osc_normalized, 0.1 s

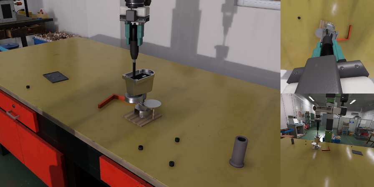R 576 -136 1103, 0 0 -100, -39 92 0, 33. Base. Camera -126 -796 1346, 67 60 -43, 67 -74 2

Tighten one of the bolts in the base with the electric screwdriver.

[0.000, 0.000, 0.000, 0.000, 0.000, 0.000, 0.99, 0.000, 0.000, 0.000]
